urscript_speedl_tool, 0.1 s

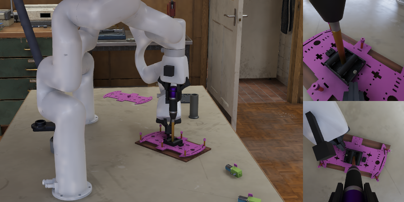R 82 494 1640, -1 100 0, 88 1 -47, 31. L 66 666 1709, -5 64 -77, -100 0 7, 0. Camera 709, 0 30 95, 100 0 0

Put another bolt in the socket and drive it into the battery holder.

speedl(in_tool([-0.006, 0.004, 0.018, 0.00, 0.00, 0.00]), a=5) # right
rq_move(201) # right
speedl(in_tool([0.000, 0.000, 0.000, 0.00, 0.00, 0.00]), a=5) # left
rq_move(255) # left
